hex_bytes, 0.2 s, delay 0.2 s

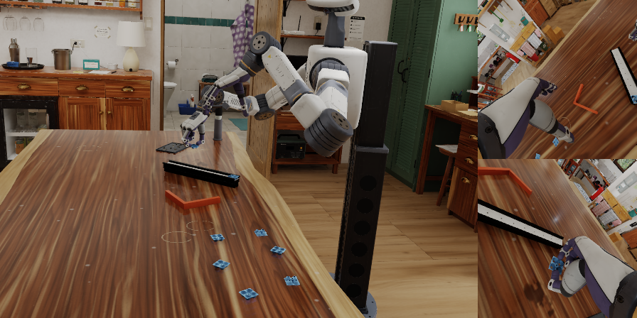R -152 493 1849, 1 100 -1, -72 0 -69, 14, tips 17 27 106, 18 67 107, 6 44 65, -10 42 58, -22 41 52. L -23 268 1439, 0 100 0, 100 0 -9, 96, tips 15 12 123, 21 -106 124, 4 -106 125, -13 -107 122, -28 -104 102. Base. Camera 574, 1 28 96, 100 -5 0

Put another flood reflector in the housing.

8299B18967FC7F76ECFFF800800800800800800800800800800800800800800800800800800800800800000800800800800800800800800800800800800800800800800800800
